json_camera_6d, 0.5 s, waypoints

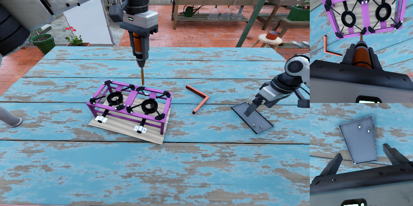R 432 25 521, 1 64 76, -94 28 -22, 110. L -48 -167 421, 0 64 77, -78 -48 40, 34. Base. Head 0 50. Camera 474, 0 -64 -77
{"right": {"position": [0.432, 0.025, 0.521], "rotation": [0.351, 0.713, -0.607, -0.936, 0.275, -0.218], "gripper": 0.110}, "left": {"position": [-0.048, -0.167, 0.421], "rotation": [-0.621, 0.600, -0.504, -0.784, -0.475, 0.400], "gripper": 0.034}, "base": [0.000, 0.000, 0.000], "head": [-0.001, 0.871]}

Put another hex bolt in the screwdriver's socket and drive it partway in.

{"right": {"position": [0.432, 0.025, 0.520], "rotation": [0.351, 0.713, -0.607, -0.936, 0.275, -0.218], "gripper": 0.110}, "left": {"position": [-0.046, -0.163, 0.428], "rotation": [-0.621, 0.599, -0.505, -0.784, -0.474, 0.401], "gripper": 0.024}, "base": [0.000, 0.000, 0.000], "head": [-0.001, 0.871]}
